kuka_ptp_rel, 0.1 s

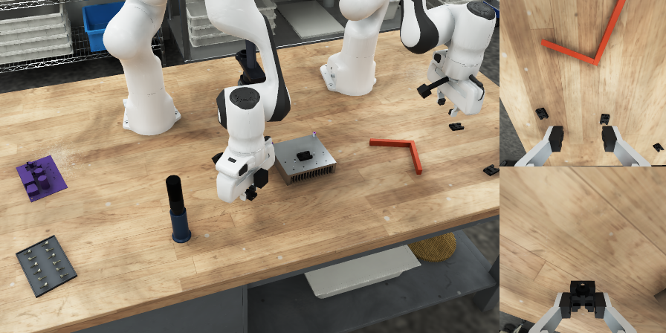R joints 61 27 -31 140 42 16 -42, 500 -172 49, 8 0 -100, -59 81 -5, 24. L joints -37 -7 29 156 7 30 73, 455 428 160, 0 0 -100, -100 3 0, 44. Camera 1307 -427 917, -70 22 -68, 30 95 0

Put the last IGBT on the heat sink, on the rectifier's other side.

R: PTP_REL {A1 -3.51, A2 -1.15, A3 2.84, A4 0.60, A5 -4.91, A6 -1.02, A7 3.58}
R: GRIP(0.0)
L: PTP_REL {A1 -0.07, A2 0.05, A3 -0.09, A4 0.10, A5 0.02, A6 -0.14, A7 -0.18}
